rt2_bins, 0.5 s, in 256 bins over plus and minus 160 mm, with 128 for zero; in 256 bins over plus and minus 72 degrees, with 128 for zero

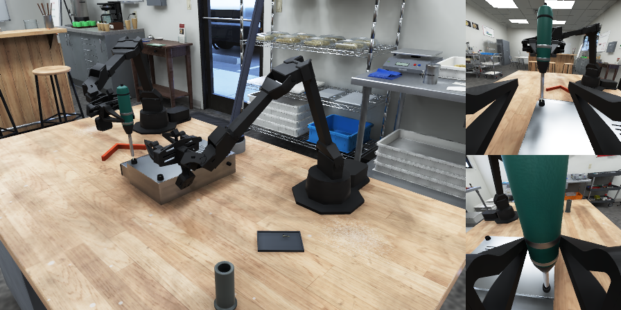R 424 -40 231, -10 94 -32, 100 10 -1, 37. L 410 92 192, 9 -99 7, -100 -9 0, 66. Camera 943 953 587, -64 -65 -41, -71 71 -2

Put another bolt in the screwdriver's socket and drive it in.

0 127 129 128 128 128 128 151 128 128 128 128 128 128 0
